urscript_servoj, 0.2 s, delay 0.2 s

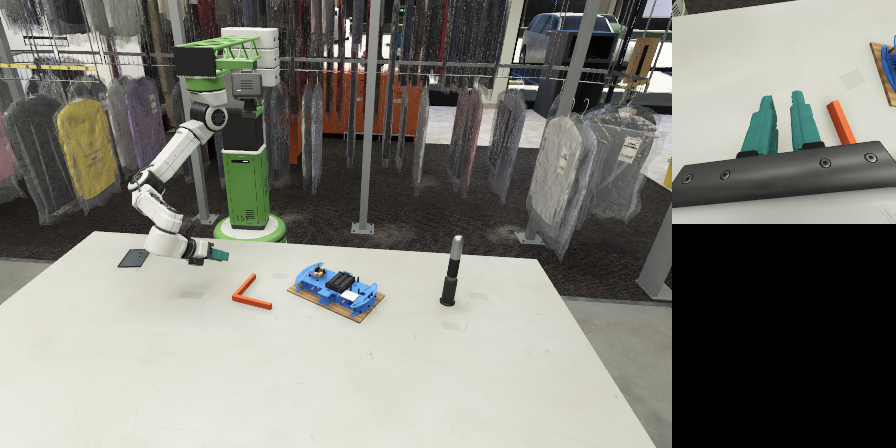R joints 34 58 -78 82 112 -97 63, 770 156 71, -61 55 -57, 39 83 39, 19. Torso joints 392. Base. Camera 1905 609 810, -88 -6 -46, -8 100 2
servoj([0.5868, 1.0049, -1.3610, 1.4264, 1.9527, -1.6977, 1.1065])
rq_move(204)
set_torso([0.392])
set_base([0.000, 0.000, 0.0000])

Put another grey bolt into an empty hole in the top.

servoj([0.8009, 1.1199, -1.5459, 1.7140, 1.7671, -1.7322, 0.7887])
rq_move(208)
set_base([0.000, 0.000, -0.0001])
